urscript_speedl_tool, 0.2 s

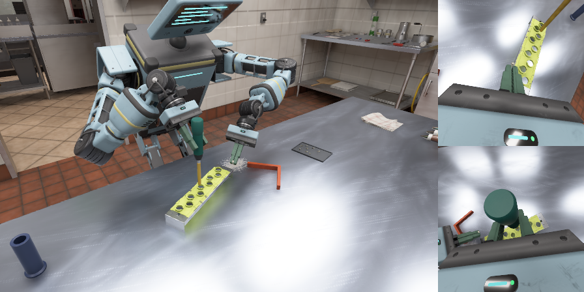R -58 366 658, 53 70 -48, -68 0 -74, 29. L 53 505 781, -32 66 -68, -94 -16 30, 2. Base. Camera 601, 0 49 87, 100 0 0

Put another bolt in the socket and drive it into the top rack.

speedl(in_tool([0.000, 0.000, 0.000, 0.00, 0.00, 0.00]), a=5) # right
rq_move(255) # right
speedl(in_tool([0.115, 0.147, 0.133, -0.02, 0.54, 0.42]), a=5) # left
rq_move(255) # left
set_base([0.000, 0.000, 0.00])
